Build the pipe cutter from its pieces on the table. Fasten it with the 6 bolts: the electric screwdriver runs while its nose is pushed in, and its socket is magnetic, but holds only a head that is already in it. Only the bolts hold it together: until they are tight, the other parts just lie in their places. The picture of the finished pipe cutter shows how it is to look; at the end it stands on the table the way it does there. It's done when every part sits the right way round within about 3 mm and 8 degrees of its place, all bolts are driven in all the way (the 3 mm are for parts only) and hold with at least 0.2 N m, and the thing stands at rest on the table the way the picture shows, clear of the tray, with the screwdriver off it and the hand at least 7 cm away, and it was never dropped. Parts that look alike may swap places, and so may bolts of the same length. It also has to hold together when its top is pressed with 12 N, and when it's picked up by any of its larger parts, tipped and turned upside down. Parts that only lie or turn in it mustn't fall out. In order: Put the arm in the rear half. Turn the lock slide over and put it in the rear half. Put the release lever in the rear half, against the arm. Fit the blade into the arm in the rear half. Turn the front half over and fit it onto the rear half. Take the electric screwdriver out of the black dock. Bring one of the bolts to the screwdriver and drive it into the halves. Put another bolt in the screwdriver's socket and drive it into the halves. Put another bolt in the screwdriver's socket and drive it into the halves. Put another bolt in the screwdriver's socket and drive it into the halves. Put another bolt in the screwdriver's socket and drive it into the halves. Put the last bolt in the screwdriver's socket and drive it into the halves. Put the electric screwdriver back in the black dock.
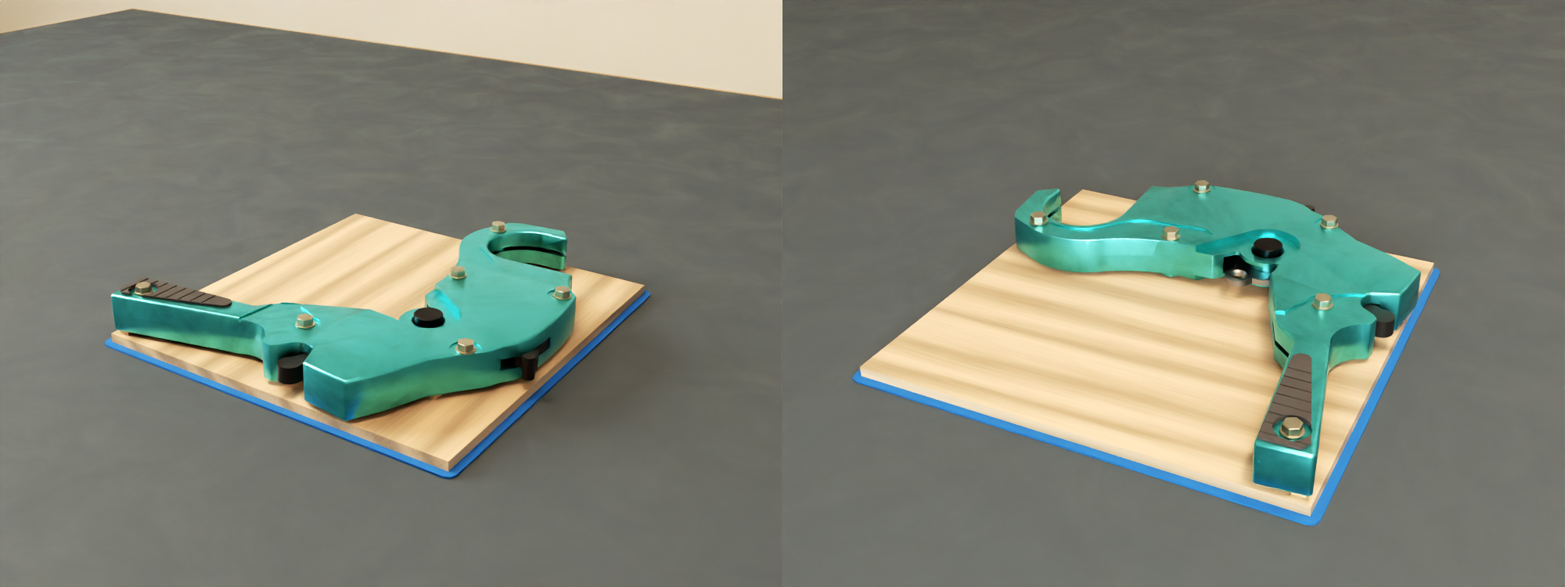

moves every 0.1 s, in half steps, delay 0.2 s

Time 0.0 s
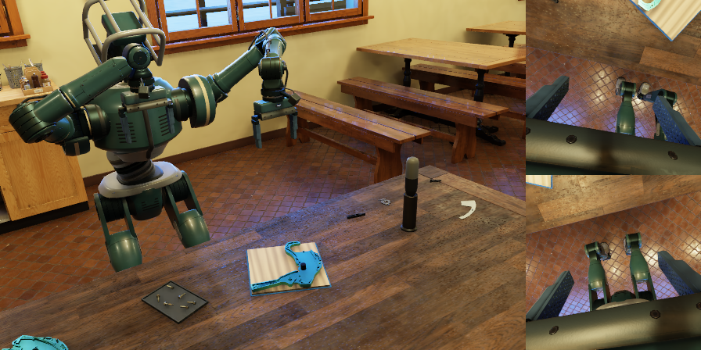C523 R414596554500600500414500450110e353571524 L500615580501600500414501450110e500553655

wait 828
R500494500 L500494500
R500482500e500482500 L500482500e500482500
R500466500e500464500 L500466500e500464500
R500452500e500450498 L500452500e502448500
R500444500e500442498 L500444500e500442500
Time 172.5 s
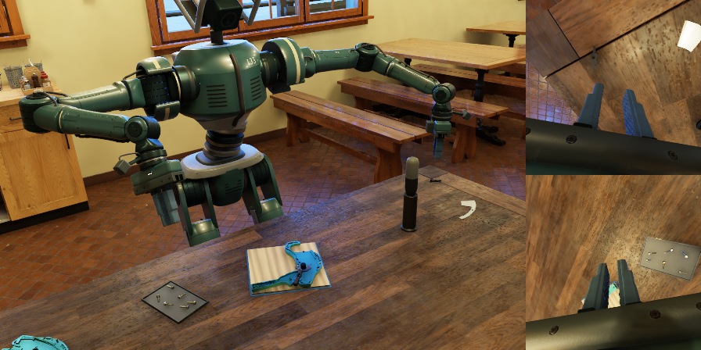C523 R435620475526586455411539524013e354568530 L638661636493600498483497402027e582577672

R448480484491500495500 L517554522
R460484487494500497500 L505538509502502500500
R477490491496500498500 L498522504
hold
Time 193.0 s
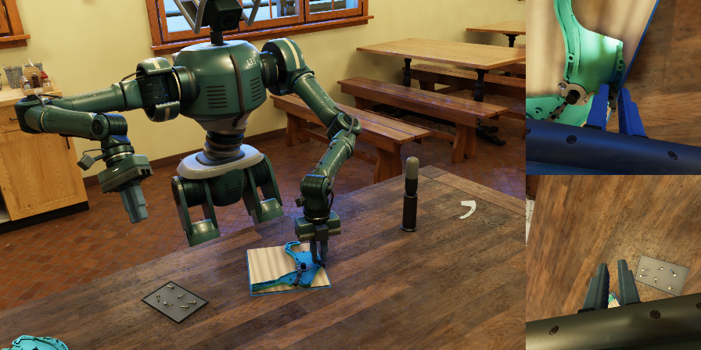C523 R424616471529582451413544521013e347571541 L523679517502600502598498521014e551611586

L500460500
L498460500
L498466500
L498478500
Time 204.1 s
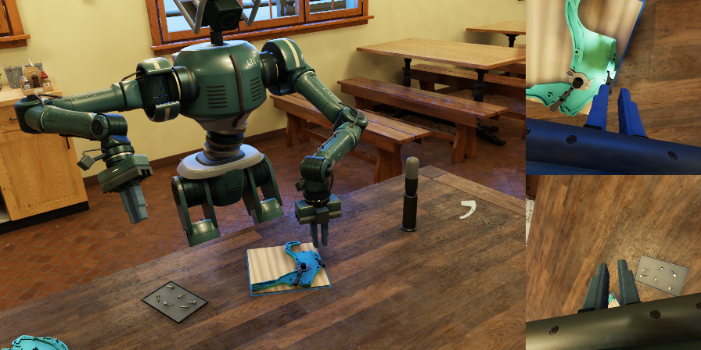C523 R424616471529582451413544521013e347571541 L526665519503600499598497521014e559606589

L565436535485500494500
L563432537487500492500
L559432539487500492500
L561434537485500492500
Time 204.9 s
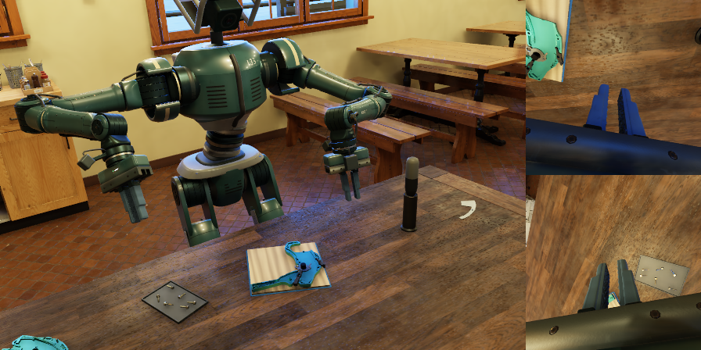C523 R424616471529582451413544521013e346571541 L553638536515596477597490522014e581595614

L552462534489500493500
L554468534489500493500
L556470533487500493500
L554472532487500493500
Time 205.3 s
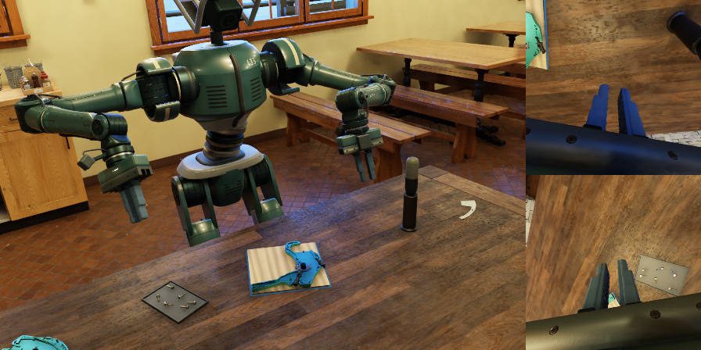C523 R424616471529582451413544521013e346571541 L564629543520593468597487522014e586590628

L554470530489500493500
L552472530489500493500
L550474532487500493500
L550470532487500493500
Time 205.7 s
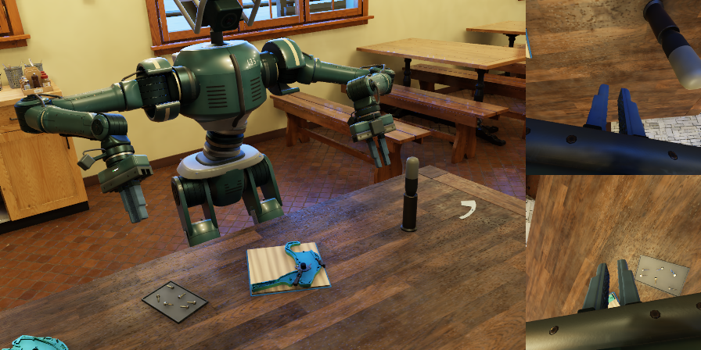C523 R424616471529582451413544521013e346571541 L575623550524588460596484523014e588585642

L548466530489500493500
L539470523491500493500
L530478518491500495500
L520488512
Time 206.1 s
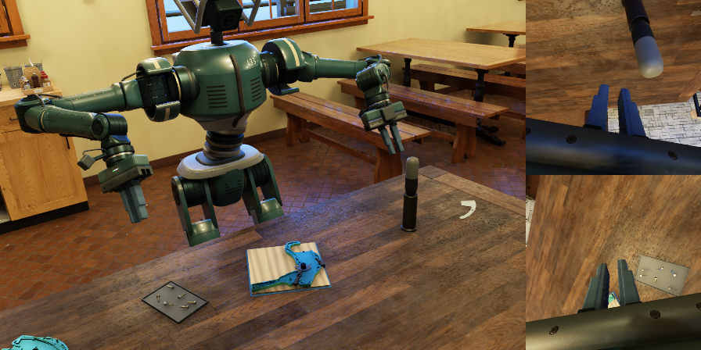C523 R424616471529582451413544521013e347571541 L584617556528584453595482525014e587580655

hold
hold
hold
hold
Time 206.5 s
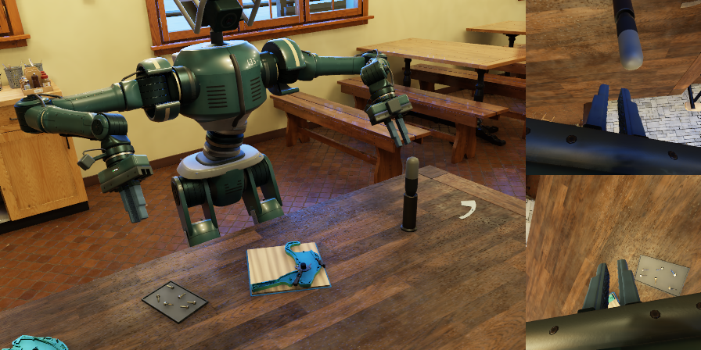C523 R424616471529582451413544521013e347571541 L587615558529582451595481525014e586578659

hold
B500503500
B500507500
B500512500
B500517500
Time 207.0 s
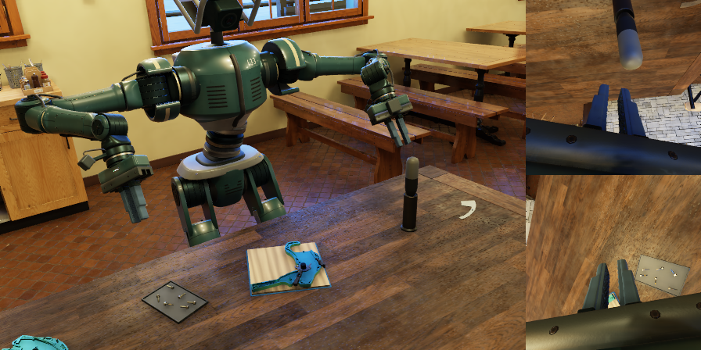C523 R426616472529582451413544521013e348571541 L589615558529582451595481525014e587578659

B500522500
B500526500
B499530500
B499533500
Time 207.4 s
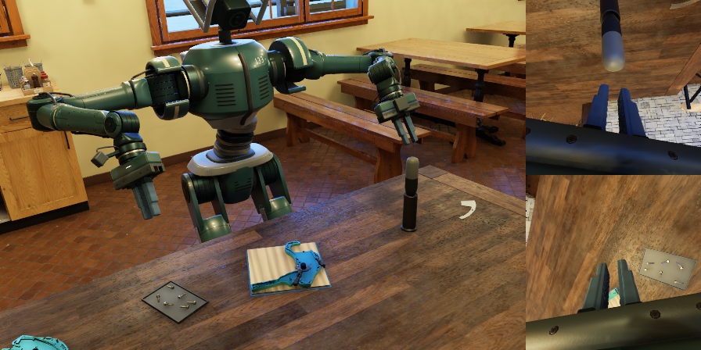C523 R434616477529582451413544521013e355571546 L597615563529582451595481525014e595578663

B500535500
B500536500
B500537501
B499539501
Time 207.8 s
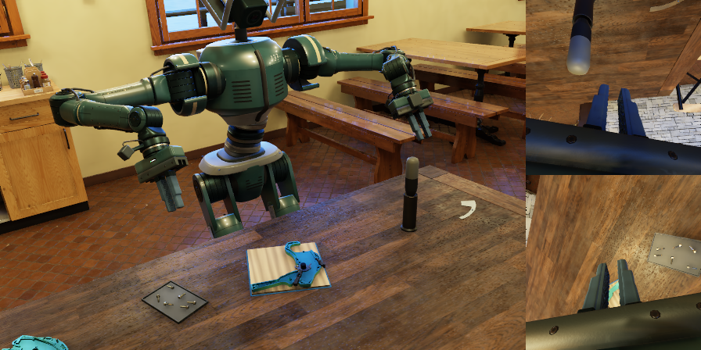C523 R447616485529582451413544521013e368571553 L610615571529582451595481525014e607578671

R500500502 B500538500
B500537500
B500535500
B499533500
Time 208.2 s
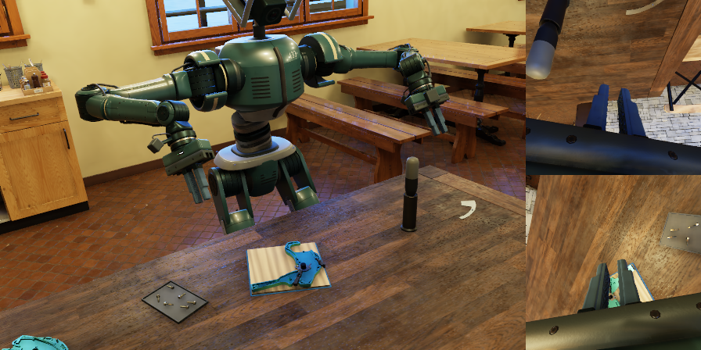C523 R461616493529582451413544521013e381571561 L624615579529582451595481525014e621578679

B499530500
B500527500
B500523500
B500519500
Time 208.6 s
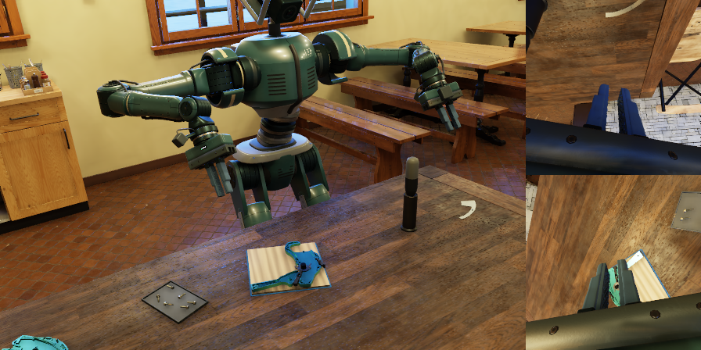C523 R471616499529582451413544521013e393571568 L634615585529582451595481525014e632578686

B500514500
B500509500
hold
hold
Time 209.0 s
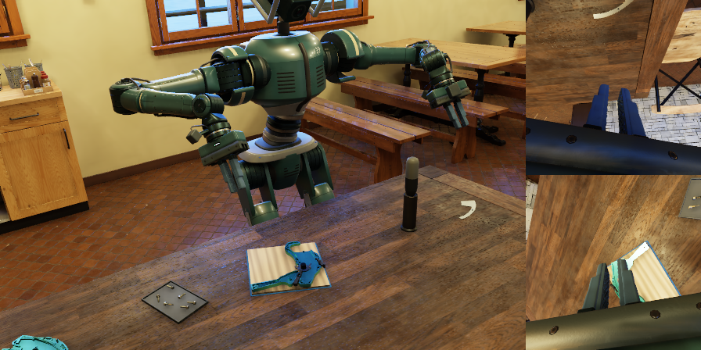C523 R476616502529582451413544521013e398571571 L639615589529582451595481525014e638578689

hold
hold
hold
hold
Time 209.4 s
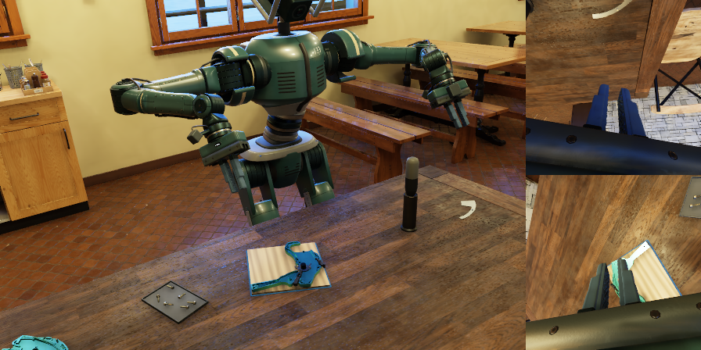C523 R476616502529582451413544521013e398571571 L639615589529582451595481525014e638578689

hold
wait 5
L502508500502496504500
L508522497505488509500
L513544494508476519500
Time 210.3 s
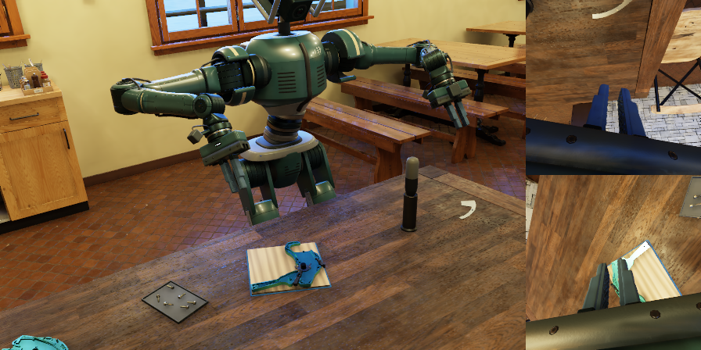C523 R476616502529582451413544521013e398571572 L639616589529583452595482526014e638579689

L517566492512462529500
L519582490516454532500
L521592487518450534500
L520594485520450532505
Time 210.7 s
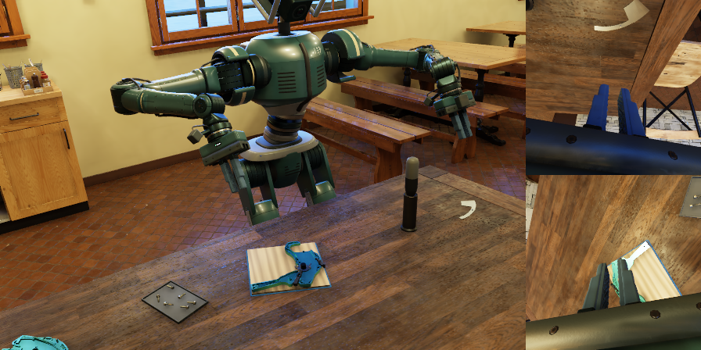C523 R476616502529582451413544521013e398571572 L643628587523591465588496548014e639584681

L520594485520450530500
L518594486521450526500
L518594484521452522500
L514592482520456518500
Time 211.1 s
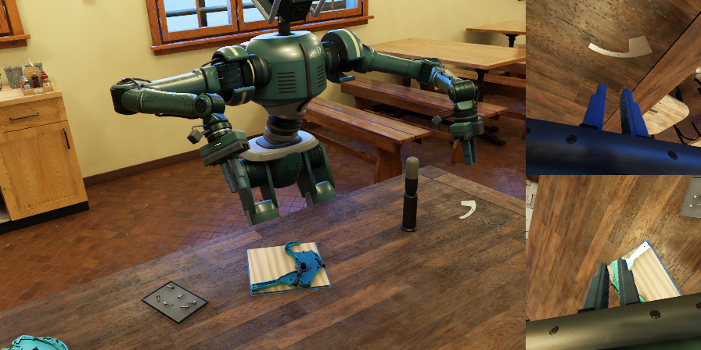C523 R476616502529582451413544521013e398571572 L648649584511598486564504577019e637593668

L512592484518458516500
L509578491514470512500
L504556498507486505500
L502532500
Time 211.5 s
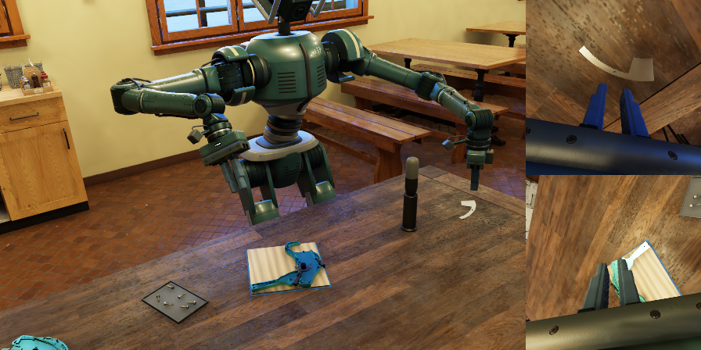C523 R476616502529582451413544521013e398571572 L650669581499600501538499593019e633601654

hold
L502502500
hold
hold
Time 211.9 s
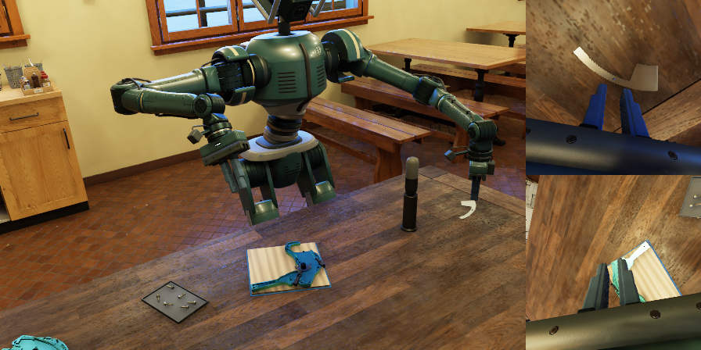C523 R476616502529582451413544521013e398571572 L650672581500600501538499593019e632602653

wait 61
L500504500500500500496
L500518500
L502532500500500500495
L500544500
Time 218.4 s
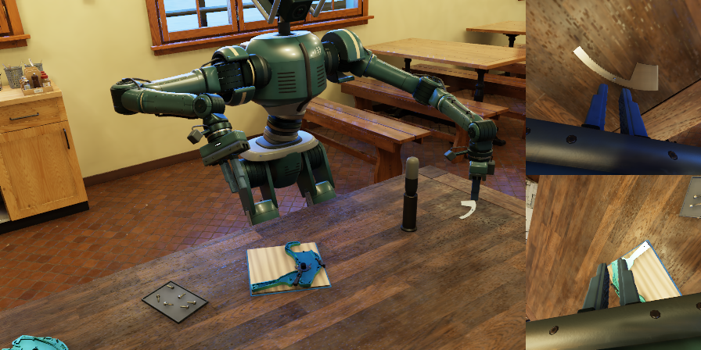C523 R476616502529582451413544521013e398571572 L651673581500600501538499593015e631603652

L500544500
L500534500
L502520500
L502510502
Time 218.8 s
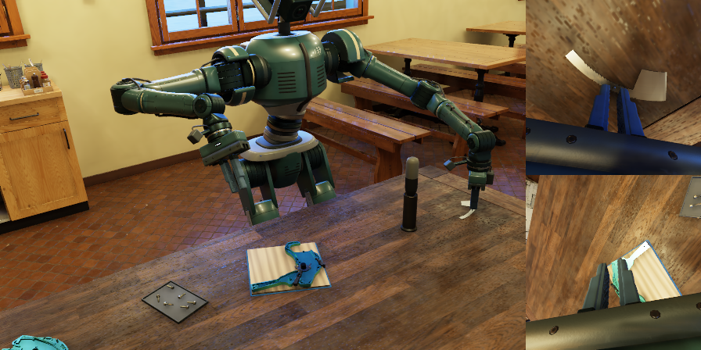C523 R476616502529582451413544521013e398571572 L651682581500600501538499593012e629606650

hold
hold
L500500500500498500488
hold
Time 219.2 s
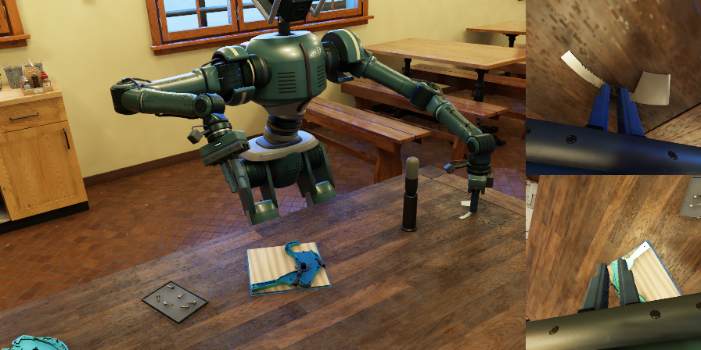C523 R476616502529582451413544521013e398571572 L651683581500600501538499593011e629607650

hold
hold
hold
hold
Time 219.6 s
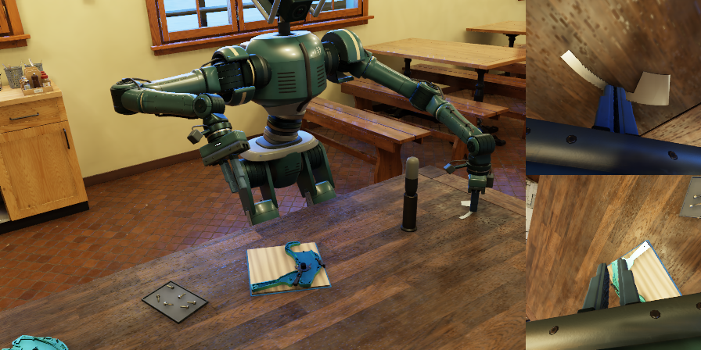C523 R476616502529582451413544521013e398571572 L651683581500600501537499593003e629607650

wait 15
L500490500
L500476498
L500452496498500500500e515476510
L496428498496500498500
L490412503491500495500
L488408514485500492500
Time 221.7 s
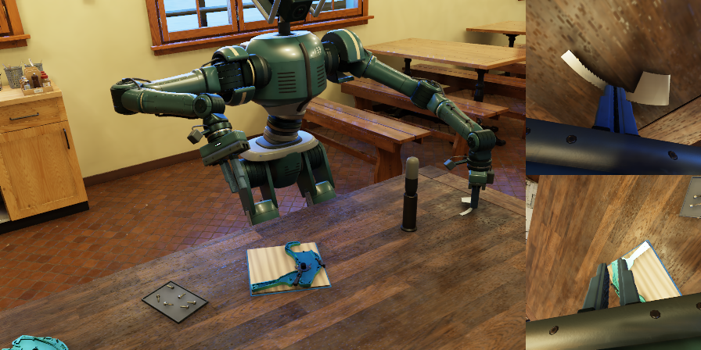C523 R476616502529582451413544521013e398571572 L651675581500600500537500593003e632602653

L488406516481500490500
L486408516478500488500
L485412512478500488500
L486416514478500488500
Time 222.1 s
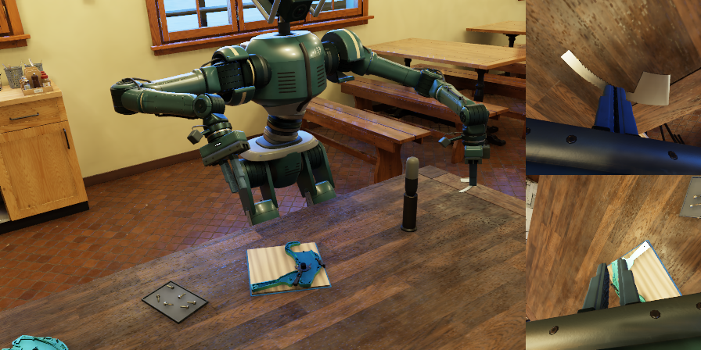C523 R476616502529582451413544521013e398571572 L648656583507599488537508592003e637595666

L488420514478500488500
L487424510478500488500
L487428508480500488500
L487434510480500488500
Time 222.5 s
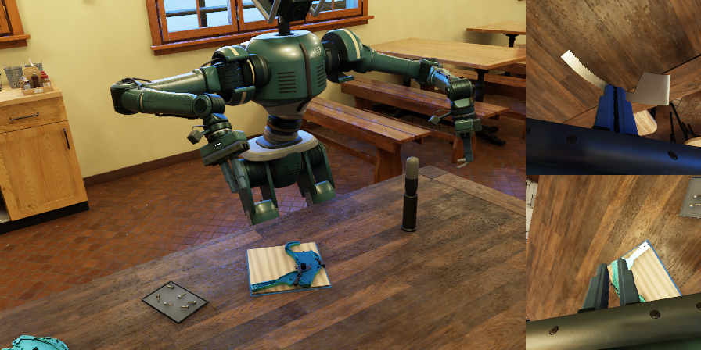C523 R476616502529582451413544521013e398571572 L645636586518594470539521590003e638589678

L485436512478502488500
L483434510478502488500
L485442508483500490500
L489456505487500493500
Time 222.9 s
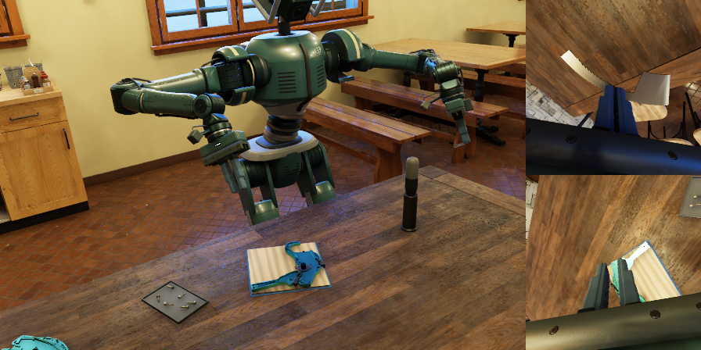C523 R476616502529582451413544521013e398571572 L642624588525587458542530586003e638583686

L492472503491500495500
hold
hold
hold
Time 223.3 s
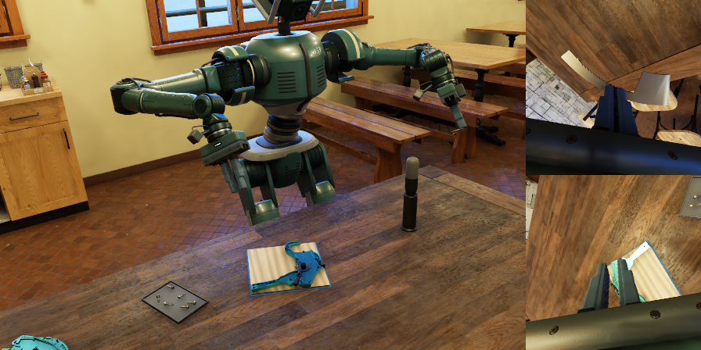C523 R476616502529582451413544521013e398571572 L639615589529582451543535583003e638581690

L500500500
hold
B500497500
B500492500
B500486500
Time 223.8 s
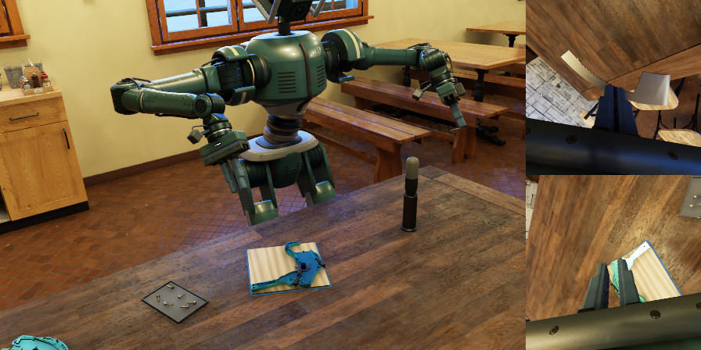C523 R476616502529582451413544521013e398571571 L639615589529582451543535583003e637581689

B500480500
B500474500
B500470500
B499467500
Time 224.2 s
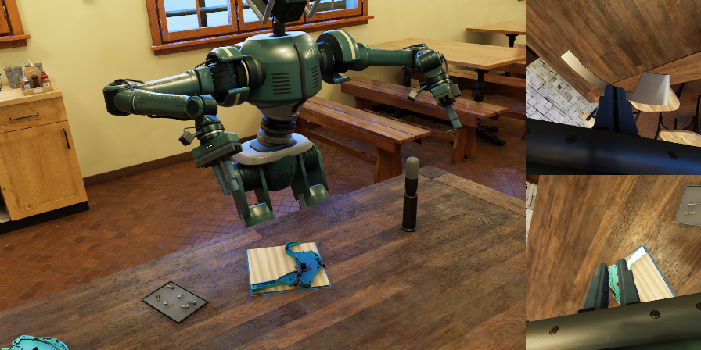C523 R469616498529582451413544521013e391571567 L633615585529582451543535583003e631581685

B499465500
B500464500
B500464500
B500465500
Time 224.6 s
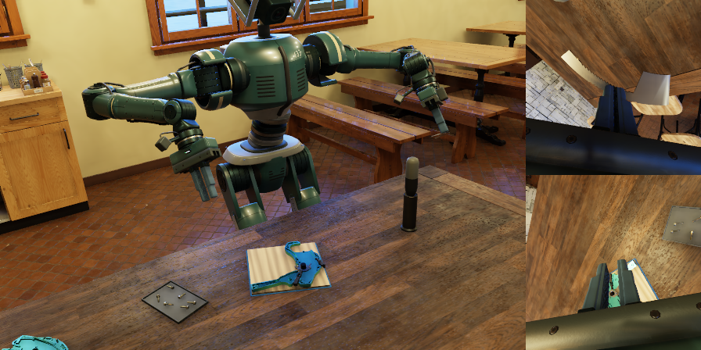C523 R455616490529582451413544521013e379571560 L618615577529582451543535583003e618581678

B500468500
B500471500
B500475500
B500481500
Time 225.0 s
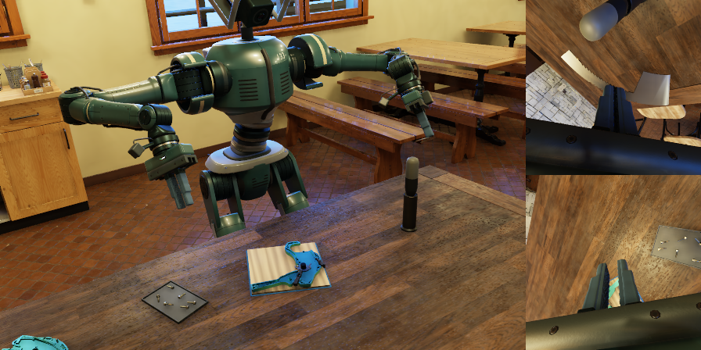C523 R443616483529582451413544521013e366571553 L606615570529582451543535583003e606581671

B500487500
B499493500
hold
hold
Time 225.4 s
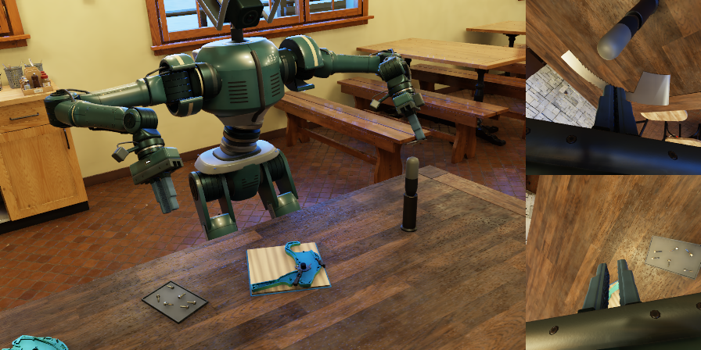C523 R439616481529582451413544521013e361571550 L602615567529582451543534583003e600581668

hold
hold
hold
hold
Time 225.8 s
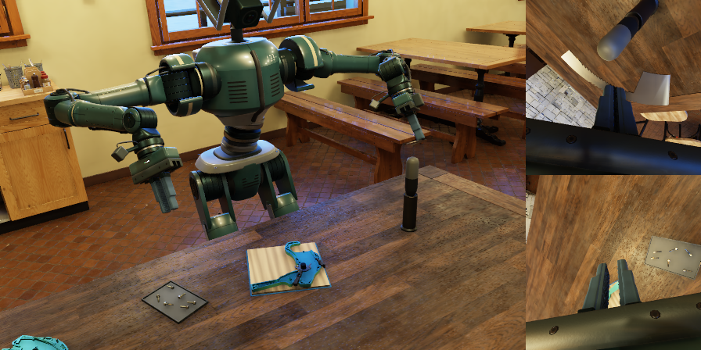C523 R439616481529582451413544521013e361571550 L602615568529582451543535583003e600581668

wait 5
L498500498
L483498490502498502500
L465498478505496505500
L447498462507492509500
L432500452510488513500
